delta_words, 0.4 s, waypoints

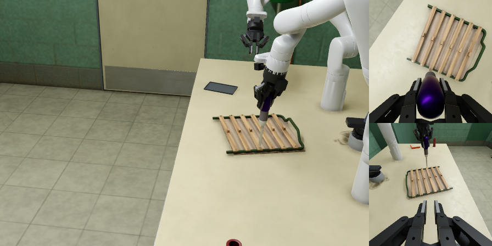R 326 635 1847, -10 56 -83, -99 0 12, 15. L 306 667 1386, -11 98 19, 86 0 51, 36. Camera 884, 1 48 88, 100 -3 0

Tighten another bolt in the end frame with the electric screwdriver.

R right 0 L right 1 down 2 tipaway 0 close 36
